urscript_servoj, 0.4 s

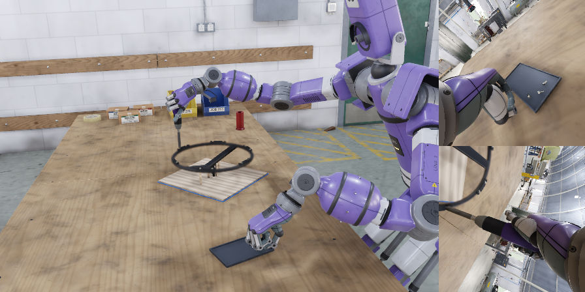R joints 94 45 -30 58 81 -47 -108, 766 -407 263, 86 -32 -40, 33 94 -6, 0, tips 65 95 79, 21 38 84, 5 29 68, -11 25 53. L joints 50 41 -19 108 31 -76 27, 544 269 25, 1 1 -100, -100 0 -1, 0, tips 18 -41 106, 20 -50 107, 7 -45 63, -10 -43 56. Torso joints 360. Base. Camera 775 1213 646, -13 -94 -32, -99 15 -4
servoj([1.6419, 0.7816, -0.5245, 1.0205, 1.4110, -0.8201, -1.8922]) # right
rq_move(255) # right
set_thumb([0.065, 0.095, 0.079]) # right
set_index([0.021, 0.038, 0.084]) # right
set_middle([0.005, 0.029, 0.068]) # right
set_ring([-0.011, 0.025, 0.053]) # right
servoj([0.8743, 0.7240, -0.3235, 1.8929, 0.5331, -1.3233, 0.4626]) # left
rq_move(255) # left
set_thumb([0.018, -0.041, 0.106]) # left
set_index([0.020, -0.050, 0.107]) # left
set_middle([0.007, -0.045, 0.063]) # left
set_ring([-0.010, -0.043, 0.056]) # left
set_torso([0.360])
set_base([0.000, 0.000, 0.0000])

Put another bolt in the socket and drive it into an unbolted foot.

servoj([1.6397, 0.7789, -0.5239, 1.0144, 1.4125, -0.8197, -1.8960]) # right
set_thumb([0.064, 0.096, 0.080]) # right
set_index([0.021, 0.038, 0.078]) # right
set_middle([0.006, 0.032, 0.060]) # right
set_ring([-0.011, 0.029, 0.051]) # right
set_thumb([0.019, -0.053, 0.099]) # left
set_index([0.021, -0.039, 0.100]) # left
set_ring([-0.010, -0.042, 0.056]) # left
